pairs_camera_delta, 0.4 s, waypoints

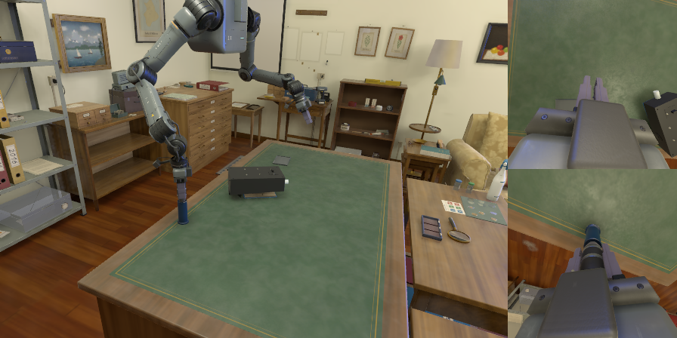R -295 99 1278, -1 91 41, 20 40 -89, 37. L 320 -276 1806, 41 90 17, -39 34 -85, 10. Base. Camera 750, 5 -92 -40

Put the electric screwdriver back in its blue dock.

R: position x=+0 y=+1 z=+0 rotation rx=-0.2 ry=-0.1 rz=+0.1 grip=+33 | L: position x=+0 y=+0 z=+0 grip=+1
